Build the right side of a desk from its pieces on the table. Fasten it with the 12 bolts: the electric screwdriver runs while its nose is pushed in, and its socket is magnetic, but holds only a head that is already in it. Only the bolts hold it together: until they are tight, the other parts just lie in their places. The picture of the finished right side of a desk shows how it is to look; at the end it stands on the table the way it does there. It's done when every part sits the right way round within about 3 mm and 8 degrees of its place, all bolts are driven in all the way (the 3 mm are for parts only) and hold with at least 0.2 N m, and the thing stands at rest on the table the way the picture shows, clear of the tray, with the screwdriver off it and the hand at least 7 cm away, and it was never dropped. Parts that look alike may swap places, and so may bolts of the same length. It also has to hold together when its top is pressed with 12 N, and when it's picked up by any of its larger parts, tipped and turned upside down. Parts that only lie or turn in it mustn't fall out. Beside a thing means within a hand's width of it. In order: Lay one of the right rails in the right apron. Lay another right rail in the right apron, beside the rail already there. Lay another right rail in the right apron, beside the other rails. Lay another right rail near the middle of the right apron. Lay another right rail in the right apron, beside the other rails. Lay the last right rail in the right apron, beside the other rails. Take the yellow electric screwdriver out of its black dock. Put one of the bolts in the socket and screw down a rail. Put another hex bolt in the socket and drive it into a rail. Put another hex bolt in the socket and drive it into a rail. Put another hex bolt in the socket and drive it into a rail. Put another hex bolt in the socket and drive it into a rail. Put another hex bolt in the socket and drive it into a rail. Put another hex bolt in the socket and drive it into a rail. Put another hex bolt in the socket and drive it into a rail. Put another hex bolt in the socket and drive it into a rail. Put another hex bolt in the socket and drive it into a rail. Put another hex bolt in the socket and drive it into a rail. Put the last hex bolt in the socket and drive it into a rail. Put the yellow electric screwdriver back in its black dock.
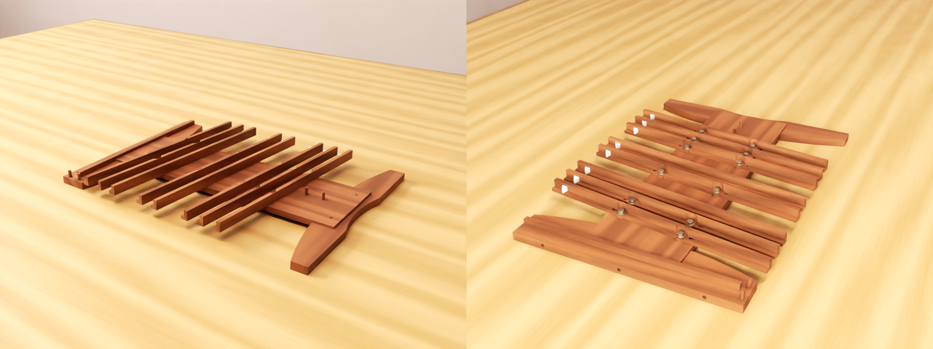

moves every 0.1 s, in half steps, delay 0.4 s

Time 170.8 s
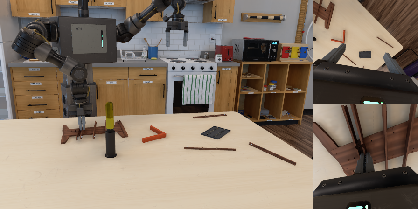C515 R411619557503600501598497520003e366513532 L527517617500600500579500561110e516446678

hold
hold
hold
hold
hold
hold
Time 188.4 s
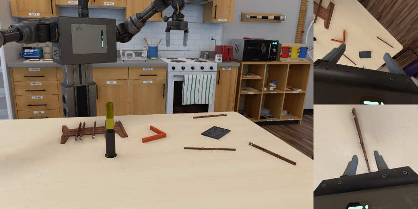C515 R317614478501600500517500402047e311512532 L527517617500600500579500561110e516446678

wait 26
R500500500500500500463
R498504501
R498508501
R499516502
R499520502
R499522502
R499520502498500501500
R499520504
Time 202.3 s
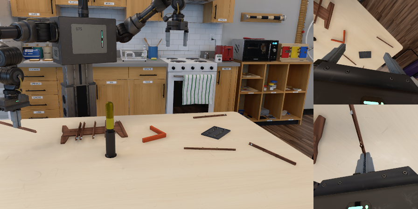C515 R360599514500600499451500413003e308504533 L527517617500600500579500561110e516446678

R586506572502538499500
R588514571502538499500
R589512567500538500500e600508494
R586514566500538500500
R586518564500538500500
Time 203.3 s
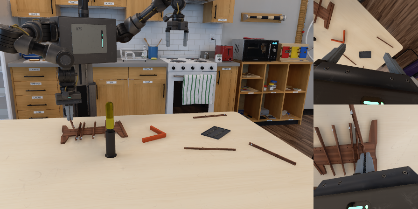C515 R404603550500600501407501463003e353510529 L527517618500600500579500561110e516446678

R516528512
R506522507
R500512500499500498500
hold
R498500501
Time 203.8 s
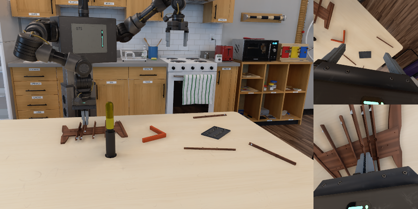C515 R416613558500600500402500480003e367518533 L527517617500600500579500561110e516446678

hold
hold
hold
hold
hold
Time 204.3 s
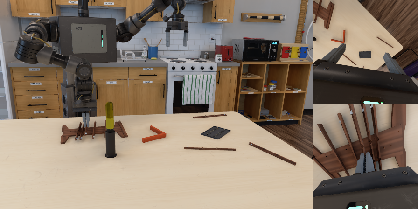C515 R416614559501600500402501480003e366519533 L527517618500600500579500561110e516446678

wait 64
R500502500
R498508501
R496514501499500502500
R494518502
R498516501
R500512500
R502510499
R502508499
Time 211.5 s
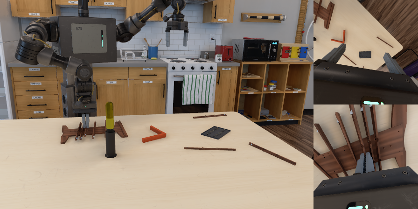C515 R415617559500600500402500480003e367521534 L527517617500600500579500561110e516446678

R502506499
R500504500
hold
hold
hold
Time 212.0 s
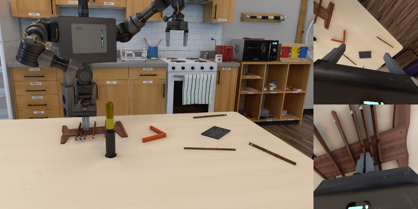C515 R415619559500600500402500480003e367522534 L527517618500600500579500561110e516446678

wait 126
R499500498500500500514
R499500498500500500506
hold
hold
hold
R498498501 L502506501500504500500
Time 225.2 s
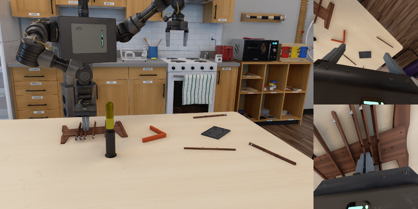C515 R415619558500600499402500480010e367522534 L527517618500600500579500561110e516446678

R500496500 L507518502500510500460e501504502
R500492500 L516538506500522500460e504506505
R501488502 L527556509500534500460
R501480502 L537574513500544500460
R501476502 L543588515500552500460
R500474500 L544594517500556500467e529542507
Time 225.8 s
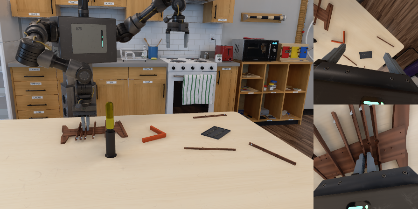C515 R415618558500600499402500480009e367522534 L530522618500600500585500552101e516446679

R498472501 L543600520500556500500e534552509
R500470500e503470495 L543600520498556499500e538568508
R500470500 L545598515498556499500e539580506
R501474502e505466496 L549594514499556498500e532578502
R501476502 L550594517500558500500e527576501
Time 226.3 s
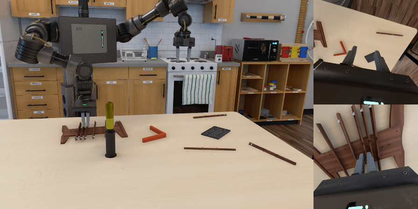C515 R415612559500600499402500480009e366518533 L539543622499600501599501512046e524457680

R500484500e504476499 L549596520500558500500e524576504
R499490498 L548596522499556498500e522574504
R499494498 L545598519499556498500e517578502
L544600517499556498500e514582496
L544602517499558498500e508582492
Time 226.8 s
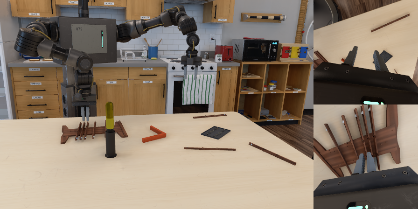C515 R415606559500600499402500480009e367511532 L552568626499600501592501462046e532477680

L546598517498558499500
L543600520500556500500e498576484
L540592516500550500500
L532580512499540498500
L524560506498528499500
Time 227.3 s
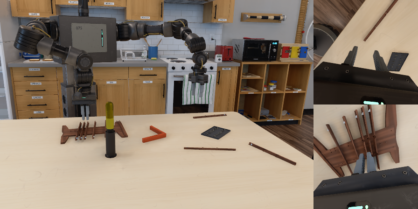C515 R415605559500600500402500480009e368509532 L563594631500600501562501421046e535497678

L514542505498516499500e492540488
L504524501
L500512500
hold
hold
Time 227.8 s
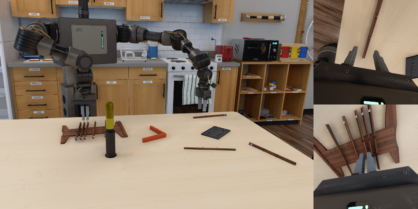C515 R415605558500600500402500480009e367510532 L571613634500600500534500406046e533512673

hold
hold
hold
hold
hold
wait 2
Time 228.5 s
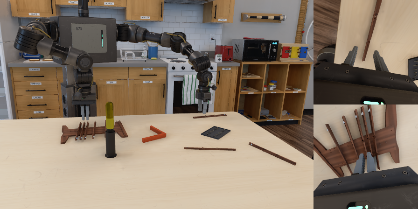C515 R415605559500600500402500480009e368510532 L571614634500600500534500406046e532513673

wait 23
L500500500500500500474
L502504499
L504510499
L503514497
L501518496
L503520495502502499500
L503520497
L501518498
L499516498
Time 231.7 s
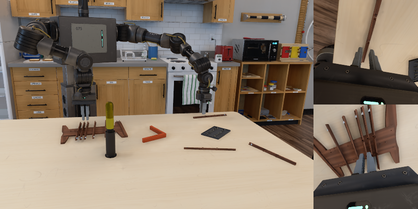C515 R415605559500600499402500480009e368510532 L571617634500600500534500406020e531516670

L502512499
L500510500
L500506500
hold
L500500500
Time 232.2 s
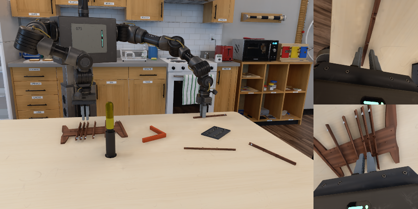C515 R415605559500600499402500480009e368510532 L572622633500600501533501406020e529520667

hold
L500500500
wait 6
L499498498500500500480
hold
hold
hold
L500498500
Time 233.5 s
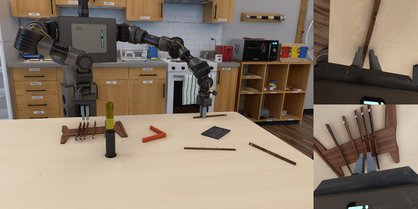C515 R415605559500600500402500480009e368510532 L572623633500600501533501406020e529521666

L498494501
L498486501
L500478500
L500472500
L500474500
L500480500
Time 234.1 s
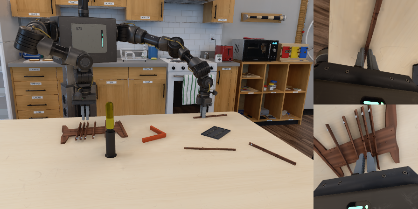C515 R415605558500600500402500480009e368510532 L572622633500600501533501406010e529520667

L500488500
hold
hold
hold
hold
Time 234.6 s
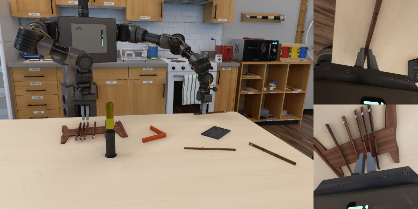C515 R415605559500600499402500480009e368510532 L572616633500600501533500406010e531516669

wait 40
R503498503 L500494500
R508494506501500498538 L499488498
R515488510502500493500 L489474497499504504500
R521484515503502489500 L474462495500510506500
R531478523507502486500 L456450489499518511500
R539474529507502481500 L436448484496526516500
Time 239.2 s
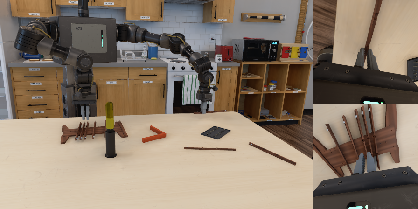C515 R416605559501600500402501480009e368509532 L572614633500600501533501406010e531515669

R546470533509500479500 L420450480495534520500
R554468537510500477500 L407454480494540522500
R558464538510502475500 L401458479492542523500
R557462541510502475500 L402458475488542524500
R555460541512502474500e498498499 L401460473486544525500
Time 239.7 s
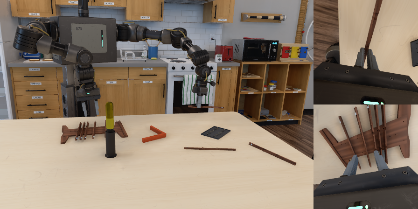C515 R426598566516598506403517481047e366509532 L557602629488599499511500401010e534505675

R556460539512500474500 L399464472486544525500e500484500
R559460534510500475500 L395472473484544525500
R559460536510502475500 L395476473482542526500
R556468537512502476500 L395482473478542527500
R554470537510500477500 L395482473476542525500
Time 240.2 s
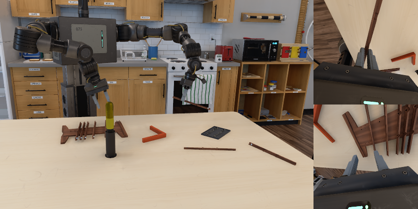C515 R439590575536592514408537485047e366509532 L534593623470595497478490403010e535499678

R550476532509500479500 L395484471473540524500
R545486529508500483500 L391492472473540524500e496516486
R539496522505502488500 L393498471471538524500
R532504520504500491500 L395502473469538525500
R525512516 L395506473467536523500
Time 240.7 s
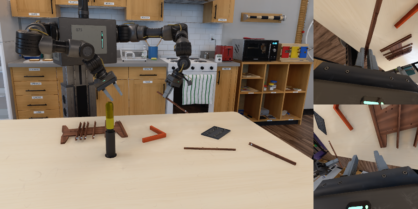C515 R453581584554582521418556490047e368513533 L508588616449586495449465421010e534500677

R518518512 L393508473465534524500
R513520509 L398510476466530522500
R512518505 L414512480470526519500
R509512504 L435512482477520515500
R507508502 L457508485484512511500
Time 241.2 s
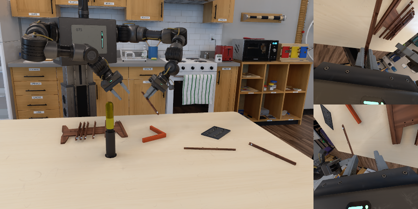C515 R461582589559577523422562492047e372519535 L481588609431572493438437454010e533508672

R504504501 L477504490491506506500
L489500497
L496500501498500501500
hold
L500500500
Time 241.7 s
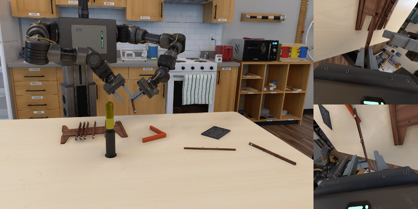C515 R464585590559577523422562492047e374521536 L466591605422563493440423476010e530516667

hold
hold
hold
hold
hold
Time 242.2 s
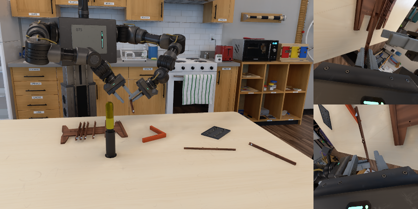C515 R464585590559577523422562492047e374521536 L465591605422562492440423477010e530516667

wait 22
R500500500500500500463
R500502500
R501506502
R503510503
R507512504
R510514506500502500500
R512516505
R512516505
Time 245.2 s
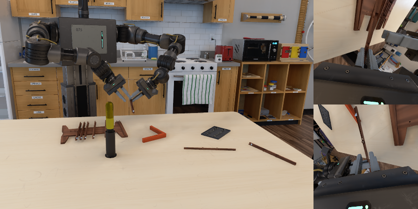C515 R464586590559577523422562492009e374522536 L465591605422563492440423477010e530516667

R510514506
R510512506
R509510504
R507508504
R503506503
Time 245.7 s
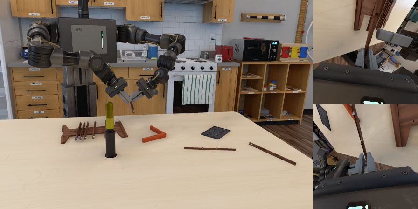C515 R467590591559577523422562492009e377525538 L465591605422563492440423477010e530516667

R501504502
hold
hold
R500500500500500500491
hold
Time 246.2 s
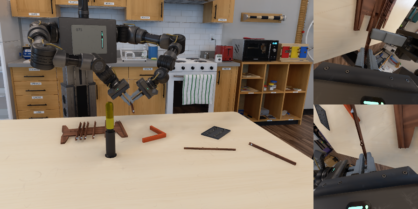C515 R468592592559577523422562492009e378527539 L465591605422562492440423477010e530516667

hold
hold
hold
hold
hold
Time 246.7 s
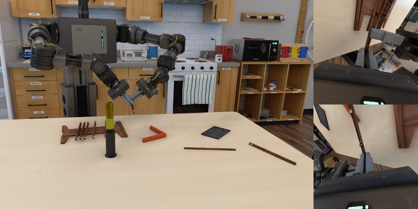C515 R468593592559577523422562492004e378527539 L465591605422562492440423477010e530516667

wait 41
L500500500500500500516
hold
hold
hold
hold
hold
R498500499 L502498499
R493504498 L508492500
R486510493499500502500 L516484500499500498500
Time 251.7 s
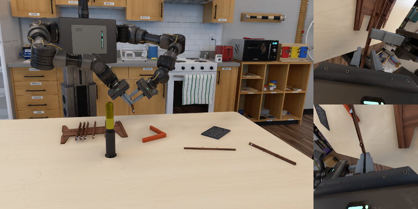C515 R468593592559577523422562492003e378527539 L465591605422562492440423477026e530516667

R472516487498500507500 L532476504
R458520476493500514500 L544476509500500494500
R443524466490498523500 L550482515502500485500
R435526458489498530500 L550492524504500476500
R431524452486498533500e506458492 L546506531504500468500
R431522446485498535500 L544516534504500460500
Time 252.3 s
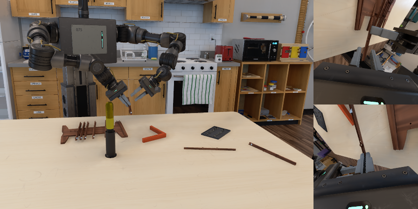C515 R463596589555581521419558491003e375527538 L472587605424564492439424477026e532512670

R431520446485496535500 L543520536504502455500
R430522449485496537500 L545520537504500455500
R430526449485498537500 L548522539506500455500
R435528451487498535500 L548522539506500455500e496468493
R445530457489498528500e516490506 L546518539504500455500
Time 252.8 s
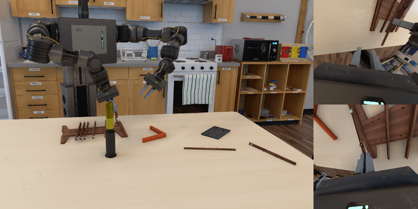C515 R446602577530595512407532484003e376518536 L484588613446584494420446475026e533502673

R458530466491498521500 L542516540505500457500
R473526476493500514500 L539514537504500462500
R483526490496500507500 L533514530504500468500
R492518494 L524508520504500476500
R499510496 L513504511502500485500
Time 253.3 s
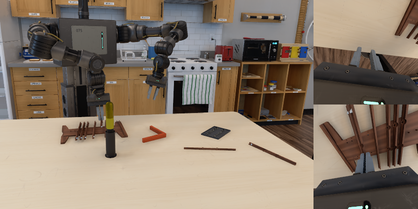C515 R431609566504600502402505480003e380514537 L496593623482598498405482473026e533495672

R499504498
hold
hold
hold
hold
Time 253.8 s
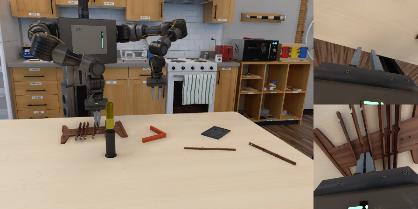C515 R429613564501600500402501480003e380517538 L501595628500600500404500473026e532494669

hold
R500500500
hold
hold
hold
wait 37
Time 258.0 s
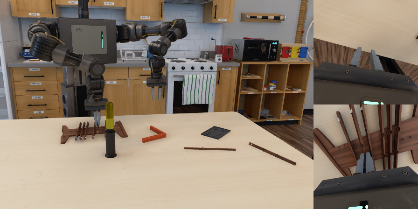C515 R429613564501600500402501480003e380517538 L501595628500600500404500473026e532494669

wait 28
R500502500
R499508498
R501514498
R501520498501500502500
R501522498
R499518498
R499514498
R500510500
R500510500
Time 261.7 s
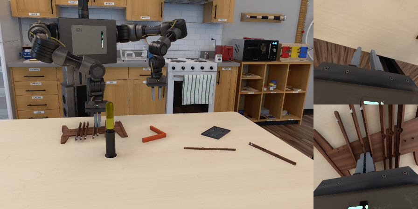C515 R429617563500600500402500480003e381519539 L501595628500600500404500473026e532494669

R500512500
R500514500
hold
hold
hold
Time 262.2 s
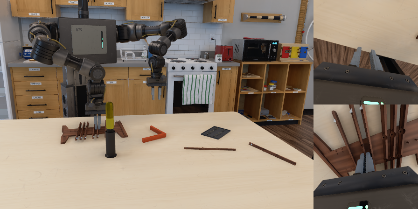C515 R429619563500600500402500480003e381521539 L501595628500600500404500473026e532494669

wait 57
R500512500
R500508500
R500502500
R502496499
R501492502
R501492502
hold
L500500500
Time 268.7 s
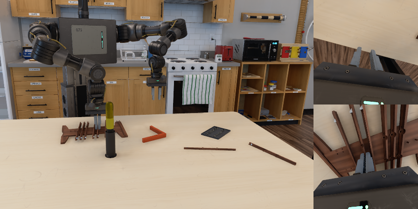C515 R429619563500600500402500480003e381520539 L501595628500600500404500473026e532494669

hold
hold
hold
hold
hold
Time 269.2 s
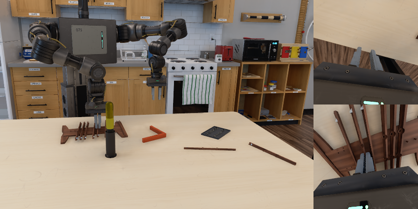C515 R429618563500600500402500480003e381520539 L501595628500600500404500473026e532493669

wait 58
R498500501
R498502501499500498500
R498504501
R498506499
R498508499
R498508501
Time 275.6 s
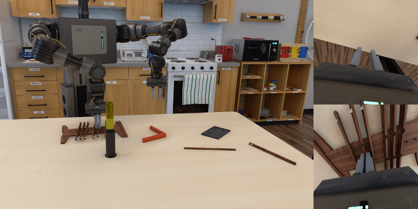C515 R429618563501600500402501480003e381520539 L501595628500600500404500473026e532494669

R499508502
hold
R499510502
hold
hold
hold
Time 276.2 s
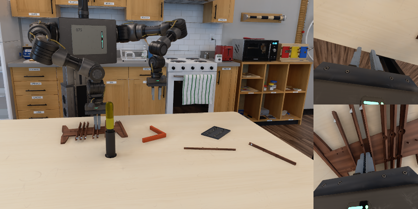C515 R429619563501600500402501480003e380521539 L501595628500600500404500473026e532494669

hold
hold
hold
hold
hold
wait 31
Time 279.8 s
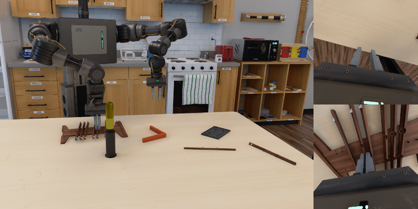C515 R429619564501600500402501480003e380521539 L501595628500600500404500473026e532494669

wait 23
R498502499
R497498497
R497492497
R499486498
R501486502
hold
hold
hold
hold
